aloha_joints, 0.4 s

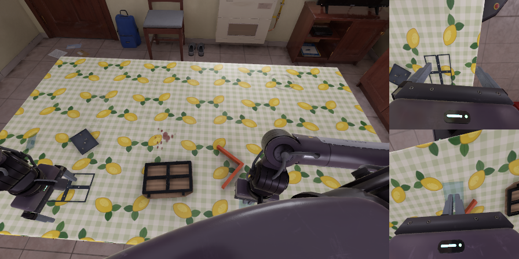R joints 2 71 -40 139 -79 -40 -8, 209 -239 84, 0 1 -100, 50 87 1, 5. L joints 106 62 -129 114 -64 -3 -162, 402 299 131, 0 0 -100, -87 50 0, 110. Torso joints 769. Base. Head -20 55. Camera 121 -25 709, 54 -20 -82, -34 -94 0
[1.855, 1.084, -2.258, 1.986, -1.123, -0.052, -2.820, 1.00, 0.042, 1.244, -0.705, 2.431, -1.383, -0.703, -0.138, 0.04, 0.769, 0.000, 0.000, 0.000, -0.351, 0.960]

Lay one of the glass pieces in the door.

[1.856, 1.085, -2.258, 1.988, -1.125, -0.051, -2.820, 1.00, 0.571, 1.108, -1.227, 2.401, -1.463, -0.693, -0.107, 0.04, 0.768, 0.000, 0.000, 0.000, -0.350, 0.960]
